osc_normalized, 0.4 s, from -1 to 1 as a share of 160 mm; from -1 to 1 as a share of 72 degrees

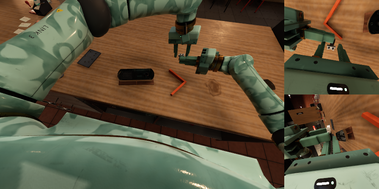R 541 -99 154, 19 95 -26, -4 -26 -97, 9. L 567 -91 162, -3 -26 -96, 18 95 -26, 40. Base. Camera 160 13 506, 40 9 -91, 23 -97 0

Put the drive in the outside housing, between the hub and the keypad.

[0.000, 0.000, 0.000, 0.000, 0.000, 0.000, 1.00, 0.001, 0.001, -0.002, 0.000, 0.000, 0.000, 0.99, 0.000, 0.000, 0.000]
